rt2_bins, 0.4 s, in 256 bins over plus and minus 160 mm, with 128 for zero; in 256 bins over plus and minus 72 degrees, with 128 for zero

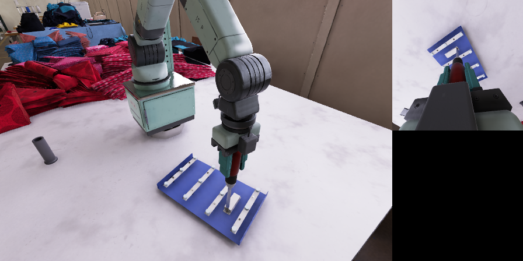R 539 -59 206, 0 0 -100, -5 -100 0, 35. Camera 772 -308 553, -69 44 -58, 56 83 -3

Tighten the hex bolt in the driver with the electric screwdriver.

0 128 128 124 128 128 128 189
